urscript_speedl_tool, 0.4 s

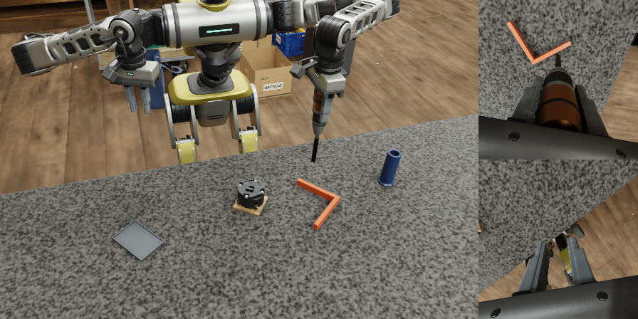R -246 574 895, 0 100 0, -98 0 18, 24. L 208 574 876, 0 100 0, -22 0 98, 38. Base. Camera 842, 0 64 77, 100 -1 0

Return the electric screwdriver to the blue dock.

speedl(in_tool([0.000, 0.000, 0.000, 0.00, 0.00, 0.00]), a=5) # right
rq_move(199) # right
speedl(in_tool([-0.233, -0.014, -0.021, 0.00, 0.00, 0.00]), a=5) # left
rq_move(191) # left
set_base([0.000, 0.000, 0.000])
